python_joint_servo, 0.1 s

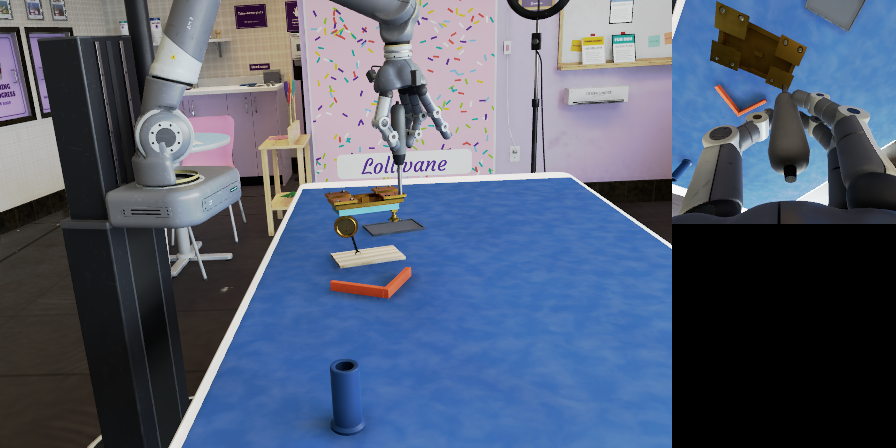R joints -33 16 -19 100 -14 76 -59, 555 153 284, 1 2 -100, 66 75 2, 19, tips 0 -20 176, 30 18 177, 0 22 177, -30 108 170. Torso joints 704. Base. Camera 780 -1210 504, -26 92 -28, 96 26 -6
arm.servo_j([-0.574, 0.285, -0.337, 1.738, -0.251, 1.323, -1.022])
arm.gripper.move(0.019)
arm.move_thumb(0.000, -0.020, 0.176)
arm.move_index(0.030, 0.018, 0.177)
arm.move_middle(0.000, 0.022, 0.177)
arm.move_ring(-0.030, 0.108, 0.170)
torso.move(0.704)
base.move(0.000, 0.000, 0.000)

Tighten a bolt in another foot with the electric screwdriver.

arm.servo_j([-0.574, 0.286, -0.336, 1.739, -0.252, 1.321, -1.020])
arm.gripper.move(0.004)
arm.move_thumb(0.000, 0.001, 0.167)
arm.move_index(0.030, 0.002, 0.171)
arm.move_middle(0.000, -0.001, 0.167)
